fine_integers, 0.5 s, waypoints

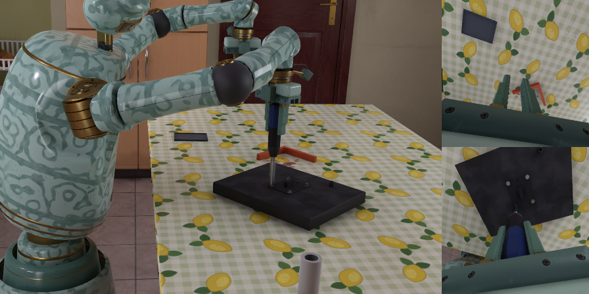R 575 -103 194, 0 0 -100, 57 -82 0, 31. L 570 380 231, 0 0 -100, 100 4 0, 20. Base. Camera 212 -1537 617, 15 94 -31, 99 -14 4
57515,-10312,19442,29950,9318,-11,3067,56983,37956,23142,21778,22643,-4,1984,0,0,0

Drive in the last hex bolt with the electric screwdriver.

57609,-10349,19009,29992,9271,-38,2134,56996,37924,23121,21916,22594,24,1984,1,2,1
